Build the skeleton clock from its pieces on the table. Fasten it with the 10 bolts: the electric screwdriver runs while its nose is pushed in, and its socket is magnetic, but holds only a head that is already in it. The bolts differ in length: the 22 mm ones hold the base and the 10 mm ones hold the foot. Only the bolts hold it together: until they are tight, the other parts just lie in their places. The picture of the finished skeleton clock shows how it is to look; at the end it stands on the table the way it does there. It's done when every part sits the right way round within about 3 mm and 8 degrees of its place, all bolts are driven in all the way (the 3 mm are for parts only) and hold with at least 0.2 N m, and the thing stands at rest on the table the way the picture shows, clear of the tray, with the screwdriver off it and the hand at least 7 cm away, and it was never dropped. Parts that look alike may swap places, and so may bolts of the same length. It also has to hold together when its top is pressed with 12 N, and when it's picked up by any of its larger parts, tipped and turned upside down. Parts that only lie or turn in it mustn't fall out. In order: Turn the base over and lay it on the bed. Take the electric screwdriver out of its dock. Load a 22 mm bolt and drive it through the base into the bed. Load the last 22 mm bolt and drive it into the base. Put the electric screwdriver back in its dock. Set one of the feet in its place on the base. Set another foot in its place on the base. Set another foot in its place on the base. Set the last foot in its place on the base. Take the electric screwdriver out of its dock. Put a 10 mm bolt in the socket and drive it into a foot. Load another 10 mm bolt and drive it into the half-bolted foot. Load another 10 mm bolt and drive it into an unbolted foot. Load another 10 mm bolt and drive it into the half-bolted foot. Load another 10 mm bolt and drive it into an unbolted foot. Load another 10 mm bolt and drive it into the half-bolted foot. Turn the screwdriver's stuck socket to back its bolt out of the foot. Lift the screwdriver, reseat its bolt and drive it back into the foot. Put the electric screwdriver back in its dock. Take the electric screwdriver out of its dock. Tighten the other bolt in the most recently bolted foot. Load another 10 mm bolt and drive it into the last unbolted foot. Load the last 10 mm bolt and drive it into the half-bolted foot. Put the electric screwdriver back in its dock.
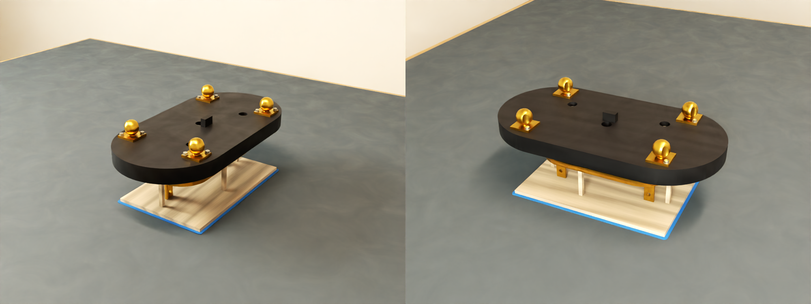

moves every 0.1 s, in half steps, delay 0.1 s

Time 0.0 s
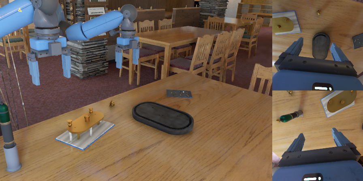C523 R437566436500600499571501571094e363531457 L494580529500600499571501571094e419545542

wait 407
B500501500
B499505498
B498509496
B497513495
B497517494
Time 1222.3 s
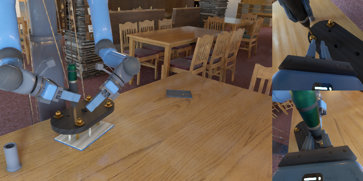C523 R450587453569548554562501421030e377567494 L459604463431561461475530592021e465568558

L498488488515482542504
L500486490514484540500
L498488490512486537500
L496492486509486531500
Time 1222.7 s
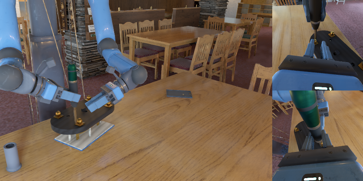C523 R450587453569548554562501421030e377567494 L459601460420541457457510590025e469566555

L488496486508490523500
L482502487504494514500
L478506487501498504504
L485504492
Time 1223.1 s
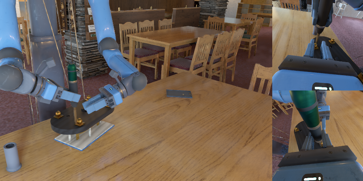C523 R450587453569548554562501421030e377567494 L456601457417531453451498587025e469565553

hold
L498500502500500500500
L498500502500500500504
L500500500500500500504
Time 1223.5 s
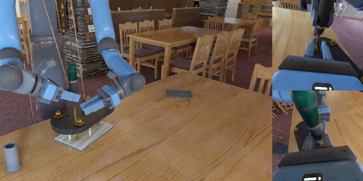C523 R450587453569548554562501421030e377567494 L455601456417531454451499587026e469564553

L500500500500500500497
hold
hold
hold
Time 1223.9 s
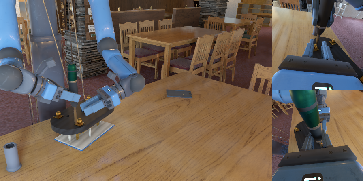C523 R450587453569548554562501421030e377567494 L455602456417531454451498587029e469564552

hold
hold
hold
hold
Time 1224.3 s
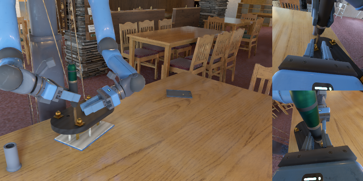C523 R450587453569548554562501421030e377567494 L455602456417531454451498587026e469564552

hold
hold
hold
hold
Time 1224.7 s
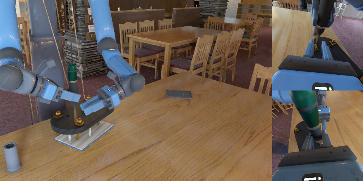C523 R450587453569548554562501421030e377567494 L455602456417531454451498587026e469564552

hold
hold
hold
hold
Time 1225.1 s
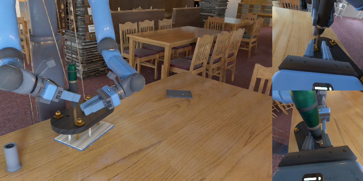C523 R450587453569548554562501421030e377567494 L455602456417531454451498587026e469564552

hold
hold
hold
hold
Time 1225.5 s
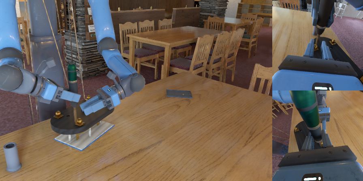C523 R450587453569548554562501421030e377567494 L455602456417531454451498587026e469564552

hold
hold
hold
hold
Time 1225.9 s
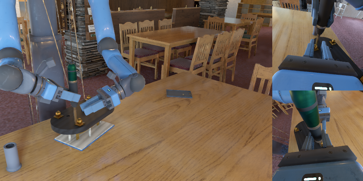C523 R450587453569548554562501421030e377567494 L455602456417531454451498587026e469564552

hold
hold
hold
hold
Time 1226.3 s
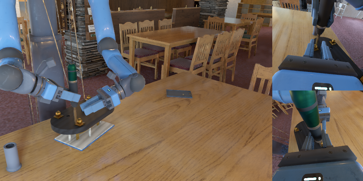C523 R450587453569548554562501421030e377567494 L455602456417531454451498587026e469564552

hold
hold
hold
hold
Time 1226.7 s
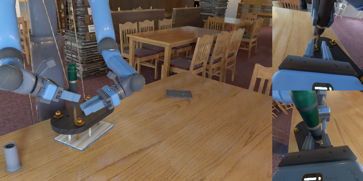C523 R450587453569548554562501421030e377567494 L455602456417531454451498587026e469564552

hold
hold
hold
hold
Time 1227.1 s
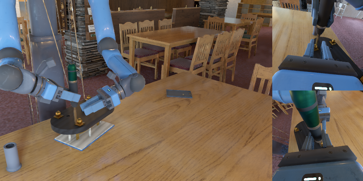C523 R450587453569548554562501421030e377567494 L455602456417531454451498587026e469564552

hold
hold
hold
hold
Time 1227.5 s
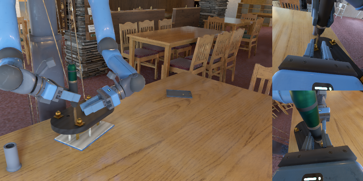C523 R450587453569548554562501421030e377567494 L455602456417531454451498587026e469564552

hold
hold
hold
hold
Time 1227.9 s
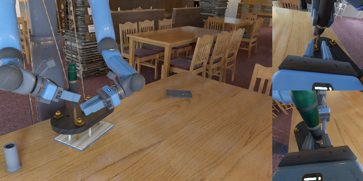C523 R450587453569548554562501421030e377567494 L455602456417531454451498587026e469564552

hold
hold
hold
hold
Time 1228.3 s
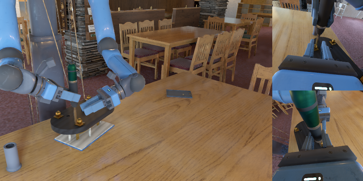C523 R450587453569548554562501421030e377567494 L455602456417531454451498587026e469564552

hold
hold
hold
hold
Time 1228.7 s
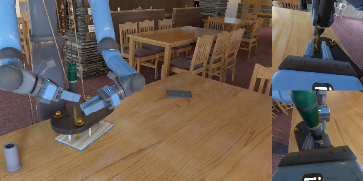C523 R450587453569548554562501421030e377567494 L455602456417531454451498587026e469564552

hold
hold
hold
hold
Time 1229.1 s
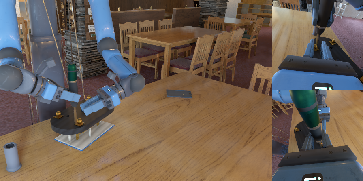C523 R450587453569548554562501421030e377567494 L455602456417531454451498587026e469564552

hold
hold
hold
hold
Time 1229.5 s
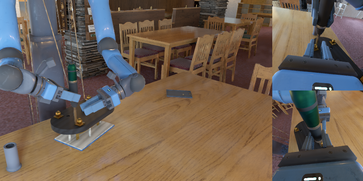C523 R450587453569548554562501421030e377567494 L455602456417531454451498587026e469564552

hold
hold
hold
hold
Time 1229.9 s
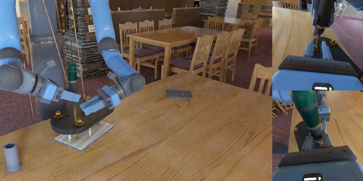C523 R450587453569548554562501421030e377567494 L455602456417531454451498587026e469564552

hold
hold
hold
hold
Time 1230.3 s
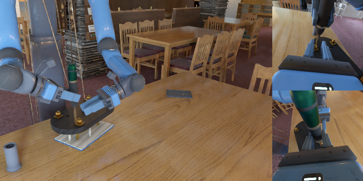C523 R450587453569548554562501421030e377567494 L455602456417531454451498587026e469564552

hold
hold
hold
hold
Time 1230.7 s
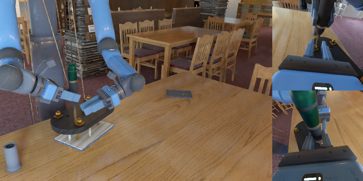C523 R450587453569548554562501421030e377567494 L455602456417531454451498587026e469564552

hold
hold
hold
hold
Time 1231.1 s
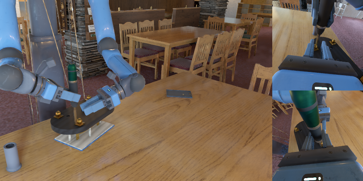C523 R450587453569548554562501421030e377567494 L455602456417531454451498587026e469564552

hold
hold
hold
hold
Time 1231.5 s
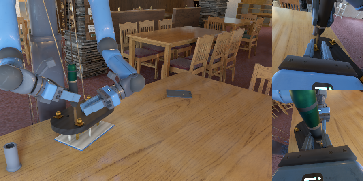C523 R450587453569548554562501421030e377567494 L455602456417531454451498587026e469564552

hold
hold
hold
hold
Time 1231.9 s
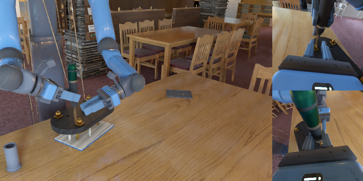C523 R450587453569548554562501421030e377567494 L455602456417531454451498587026e469564552

hold
hold
hold
hold
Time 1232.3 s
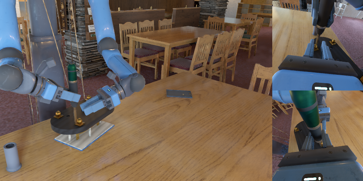C523 R450587453569548554562501421030e377567494 L455602456417531454451498587026e469564552

hold
hold
hold
hold
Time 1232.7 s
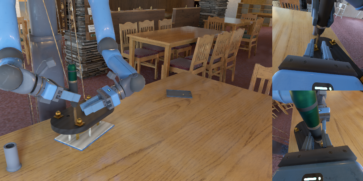C523 R450587453569548554562501421030e377567494 L455602456417531454451498587026e469564552

hold
hold
hold
hold
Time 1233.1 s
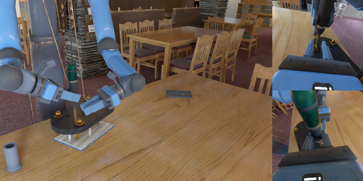C523 R450587453569548554562501421030e377567494 L455602456417531454451498587026e469564552

hold
hold
hold
hold
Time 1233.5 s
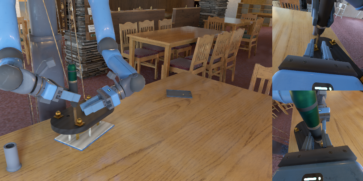C523 R450587453569548554562501421030e377567494 L455602456417531454451498587026e469564552

hold
hold
hold
hold
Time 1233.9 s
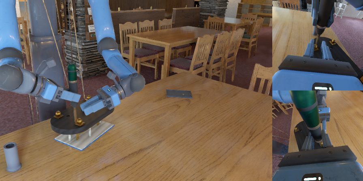C523 R450587453569548554562501421030e377567494 L455602456417531454451498587026e469564552

hold
L496498501
L487498496500500498500
L481498493
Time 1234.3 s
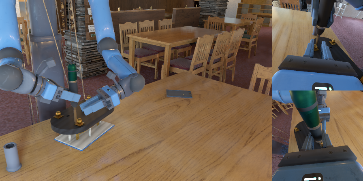C523 R450587453569548554562501421030e377567494 L454602456417531454451499587026e469564552

L478498491500498498500
L478500491500498498500
L483502493500498498500
L489504496
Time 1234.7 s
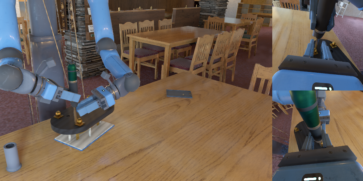C523 R450587453569548554562501421030e377567494 L450602453418532453450499587026e467565552

L491504495
L491502495
L491502495
L491502495
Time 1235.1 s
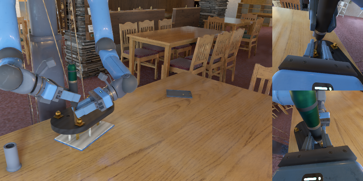C523 R450587453569548554562501421030e377567494 L448603452418533452450500586026e466565552

L493500497
hold
hold
L500498502500500500488
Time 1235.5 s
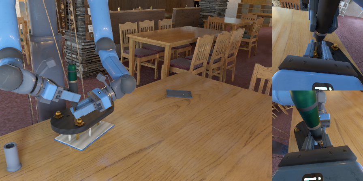C523 R450587453569548554562501421030e377567494 L447603451418533452450500586026e466564551

hold
hold
hold
hold
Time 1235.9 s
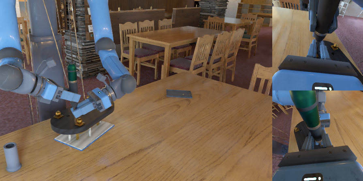C523 R450587453569548554562501421030e377567494 L447603451418533452450499586014e466564551

hold
hold
hold
hold
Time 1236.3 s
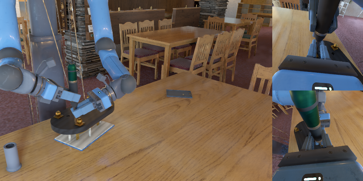C523 R450587453569548554562501421030e377567494 L447603451418533452450499586014e466564551

hold
hold
hold
hold
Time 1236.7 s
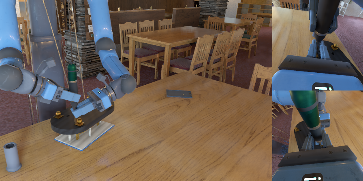C523 R450587453569548554562501421030e377567494 L447603451418533452450499586014e466564551

hold
hold
hold
hold
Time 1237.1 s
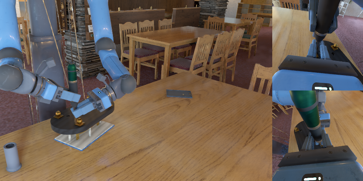C523 R450587453569548554562501421030e377567494 L447603451418533452450499586014e466564551

hold
hold
hold
hold
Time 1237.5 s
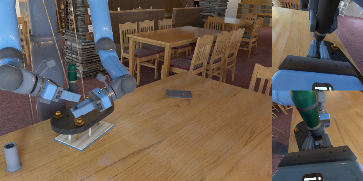C523 R450587453569548554562501421030e377567494 L447603451418533452450499586014e466564551

hold
hold
hold
hold
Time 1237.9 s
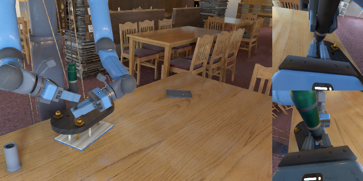C523 R450587453569548554562501421030e377567494 L447603451418533452450499586014e466564551

hold
hold
hold
hold
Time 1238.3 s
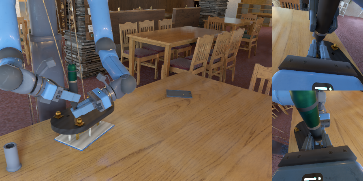C523 R450587453569548554562501421030e377567494 L447603451418533452450499586014e466564551

hold
hold
hold
hold
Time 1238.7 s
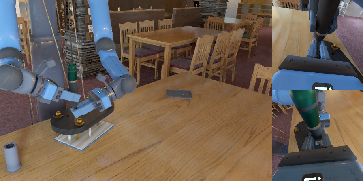C523 R450587453569548554562501421030e377567494 L447603451418533452450499586014e466564551

hold
hold
hold
hold
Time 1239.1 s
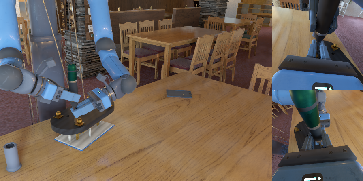C523 R450587453569548554562501421030e377567494 L447603451418533452450499586014e466564551

hold
hold
hold
hold
